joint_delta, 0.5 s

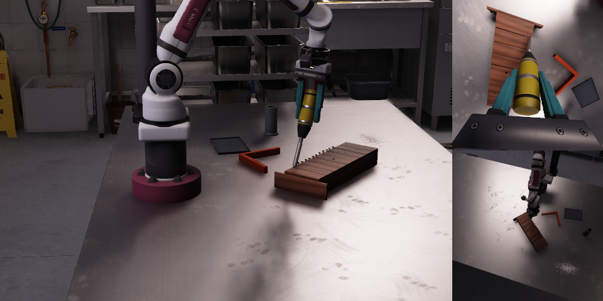R joints -9 22 105 -16 67 -69, 358 64 167, -8 2 -100, -85 52 8, 37. Camera 49 -1636 621, 6 95 -30, 100 -6 -1

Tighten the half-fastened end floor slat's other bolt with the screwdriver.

R511475515521490476490
